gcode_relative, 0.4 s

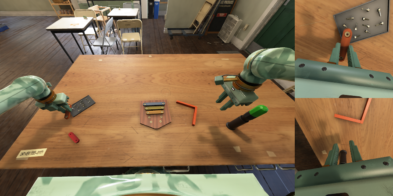R 399 -337 183, 0 0 -100, 100 4 0, 29. L 448 455 65, 5 1 -100, 25 -97 0, 20. Base. Camera 161 -1 553, 60 -1 -80, -1 -100 0

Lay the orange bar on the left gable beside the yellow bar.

T2 G91 G1 X-5.4 Y-86.4 Z0.6 A-1.2 B-2.3 C13.3 S16.3
